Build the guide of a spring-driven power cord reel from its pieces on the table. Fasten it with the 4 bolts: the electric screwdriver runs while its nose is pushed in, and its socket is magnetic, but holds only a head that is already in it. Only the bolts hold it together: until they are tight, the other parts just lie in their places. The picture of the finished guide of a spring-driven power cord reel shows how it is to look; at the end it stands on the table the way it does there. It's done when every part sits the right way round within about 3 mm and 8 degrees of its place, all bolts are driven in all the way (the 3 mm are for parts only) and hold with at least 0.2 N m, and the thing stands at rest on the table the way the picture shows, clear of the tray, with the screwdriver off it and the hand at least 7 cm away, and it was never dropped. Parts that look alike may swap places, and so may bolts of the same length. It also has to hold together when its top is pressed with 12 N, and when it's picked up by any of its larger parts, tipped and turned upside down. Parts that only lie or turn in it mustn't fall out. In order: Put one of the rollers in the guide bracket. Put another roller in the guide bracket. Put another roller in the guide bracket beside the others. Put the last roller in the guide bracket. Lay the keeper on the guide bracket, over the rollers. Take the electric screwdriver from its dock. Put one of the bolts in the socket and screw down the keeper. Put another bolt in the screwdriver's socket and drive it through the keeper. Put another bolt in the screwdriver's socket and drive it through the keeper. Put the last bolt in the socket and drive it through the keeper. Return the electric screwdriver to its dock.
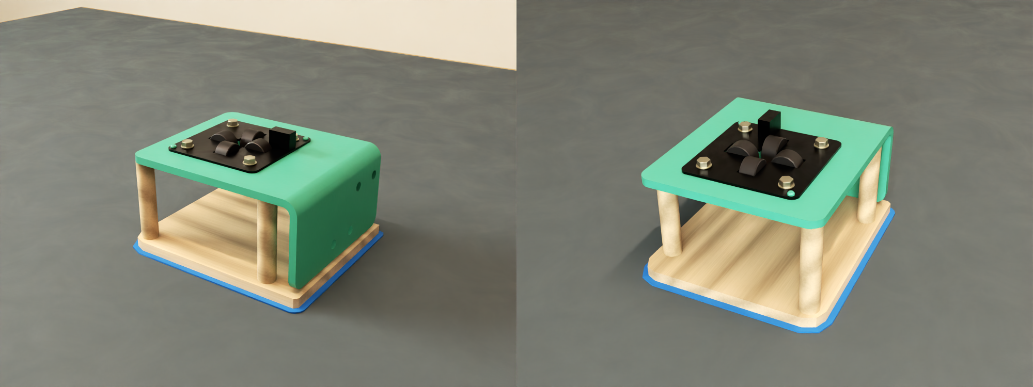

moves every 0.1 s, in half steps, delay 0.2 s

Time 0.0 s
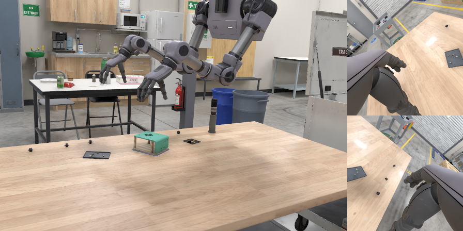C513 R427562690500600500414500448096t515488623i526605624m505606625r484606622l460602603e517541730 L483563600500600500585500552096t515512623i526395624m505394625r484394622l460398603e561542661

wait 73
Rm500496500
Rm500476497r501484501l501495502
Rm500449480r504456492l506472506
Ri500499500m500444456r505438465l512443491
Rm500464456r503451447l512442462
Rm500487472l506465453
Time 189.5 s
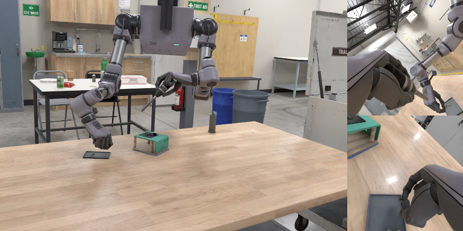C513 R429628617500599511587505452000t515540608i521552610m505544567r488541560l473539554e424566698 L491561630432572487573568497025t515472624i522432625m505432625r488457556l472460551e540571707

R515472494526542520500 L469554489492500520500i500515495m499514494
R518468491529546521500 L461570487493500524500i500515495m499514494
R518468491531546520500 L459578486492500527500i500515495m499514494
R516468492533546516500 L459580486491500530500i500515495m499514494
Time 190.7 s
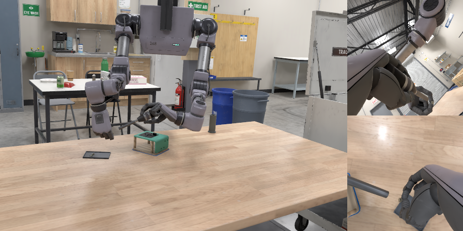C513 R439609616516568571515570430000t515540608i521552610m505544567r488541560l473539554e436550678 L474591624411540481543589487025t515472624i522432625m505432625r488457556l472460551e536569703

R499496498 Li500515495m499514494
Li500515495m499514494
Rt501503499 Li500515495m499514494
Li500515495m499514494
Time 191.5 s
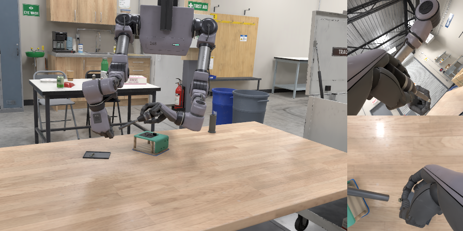C513 R439608616522564573510573432000t515540608i521552610m505544567r488541560l473539554e435549676 L474591624411541481543589488025t515472624i522432625m505432625r488457556l472460551e536569703

Lt503471488i500515495m499514494
Li500515495m499514494
Li500515495m499514494
Li500515495m499514494
Li500515496m499514494
Li500515496m499514494
Li500515496m499514494
Li500515496m499514495
Li500515496m499514495
R500500500 Li500515495m499514494
Li500515495m499513494
Li500515496m499513494
Lt503470489i500515496m499513494
Li500515496m499513495
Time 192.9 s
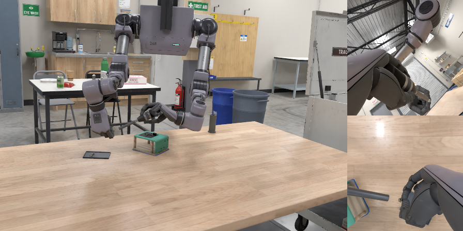C513 R439608616522564573510573432000t515540608i521552610m505544567r488541560l473539554e435549676 L474591624411541481543589488025t515472624i522432625m505433625r488457556l472460551e536569703

R504500503501502502500 Li500515495m499513494
R507498505502504504500i500495496 Li500515495m499513494
R510496506 Li500515495m499513494
R509496504501502502500 Li500514495m499513494
R511496503 Li500514495m499513494
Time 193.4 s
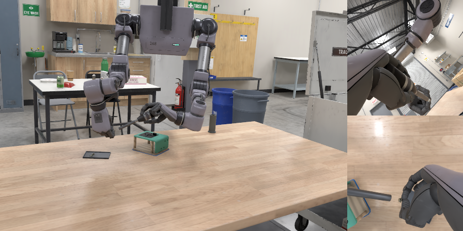C513 R440607617523564573508574433000t515540608i521552610m505544567r488541560l473539554e437550677 L474591624411541481543589488025t515473624i522432625m505433625r488457556l472460551e536569703

R514494504 Li500514496m499513495
R513494502 Li500515496m499513495
R507496501 Li500515496m499513494
R502498499 Li500515496m499514494
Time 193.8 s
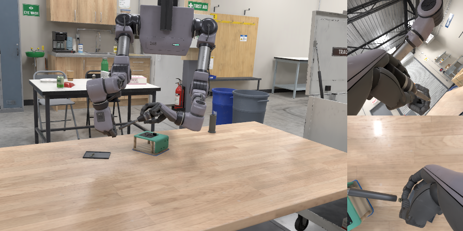C513 R443606618523564573507574433000t515540608i521552610m505544567r488541560l473539554e438551679 L474591624411541481543589488025t515472624i522432625m505432625r488457556l472460551e536569703

Li500515495m499514494
Li500515495m499514494
Li500515495m499514494
Li500514495m499513494
Li500514495m499513494
Li500514496m499513495
R502498499 Li500515496m499514494
R504498500 Li500515496m499514494
Li500515496m499514494
